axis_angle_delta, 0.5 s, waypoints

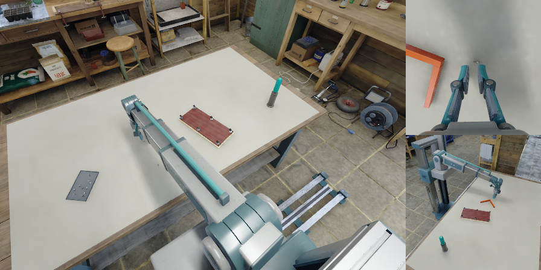R 744 53 35, -8 1 -100, 36 93 -2, 15. Base. Camera 18 130 902, 51 -33 -79, -54 -84 0

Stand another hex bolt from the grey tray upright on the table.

position: -2.4 -5.1 5.3; rotation: -0.66 -0.20 -0.72 27.7; gripper: 2.0
